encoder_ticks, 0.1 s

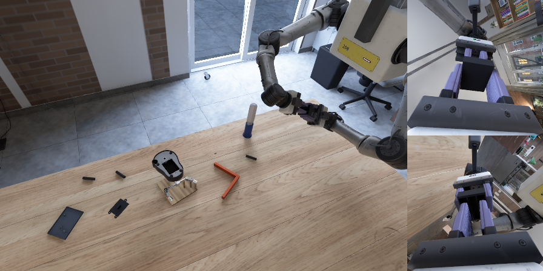R joints 75 5 -93 70 137 -92 124, 411 90 1003, -84 23 -49, -52 -59 61, 19. L joints 51 37 -114 120 -84 -95 153, 385 99 987, 84 -23 50, 53 59 -61, 44. Torso joints 381. Base. Camera 1137 664 1701, -28 -62 -73, -92 39 2
2906,2101,992,2849,3611,998,3455,19,2628,2468,745,3416,1090,962,3793,44,381,0,0,2048

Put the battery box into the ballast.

2901,2101,991,2859,3607,1009,3460,19,2628,2468,745,3416,1089,962,3792,34,381,0,0,2048
